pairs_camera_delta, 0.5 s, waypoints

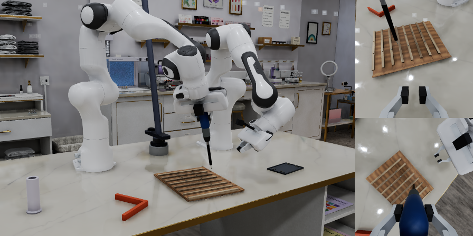R 101 -2 1382, 24 82 53, 95 -9 -30, 34. L 264 129 1503, -75 66 -6, -20 -14 97, 16. Camera 509, 1 -98 -17

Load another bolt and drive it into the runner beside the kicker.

R: position x=-29 y=+37 z=-59 rotation rx=-2.4 ry=-1.5 rz=+9.3 grip=-34 | L: position x=+101 y=-20 z=+44 rotation rx=-2.4 ry=+18.7 rz=-27.7 grip=+3
